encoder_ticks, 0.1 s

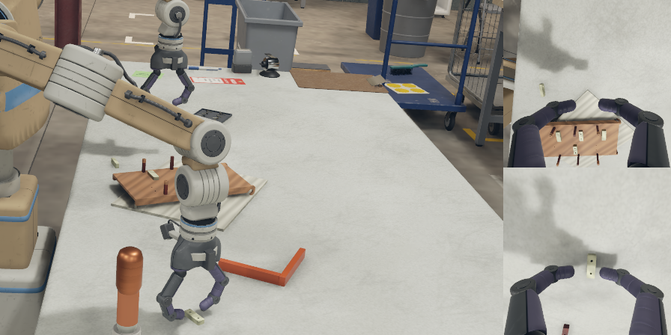R joints 97 52 -123 75 -61 10 80, 414 -471 12, 0 0 -100, 82 57 0, 34, tips 0 -26 131, 0 25 131. L joints 115 40 -116 112 -74 12 1, 373 289 131, 0 0 -100, 93 37 0, 30, tips 0 23 130, 0 -23 131. Torso joints 452. Base. Camera 319 -1655 739, 13 92 -36, 99 -11 9
3148,2636,644,2905,1349,2160,2964,34,0,-26,131,0,25,131,3351,2505,731,3323,1208,2182,2063,30,0,23,130,0,-23,131,452,0,0,2048

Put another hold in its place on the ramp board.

3144,2620,647,2890,1347,2165,2965,34,0,-25,130,0,25,131,3351,2505,731,3324,1208,2181,2063,30,0,23,130,0,-23,130,452,0,0,2048
